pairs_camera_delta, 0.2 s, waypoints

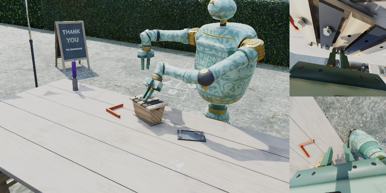R 4 -195 1699, -4 92 38, 78 -21 59, 34. L 0 12 1448, -50 86 -14, 70 30 -65, 14. Base. Camera 692, 4 -93 -38

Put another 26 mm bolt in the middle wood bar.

R: position x=+0 y=+0 z=+0 | L: position x=+1 y=+1 z=+0 rotation rx=-0.1 ry=-0.1 rz=-0.1 grip=+15 | base forward=+0 left=+0 turn_left=+0.0
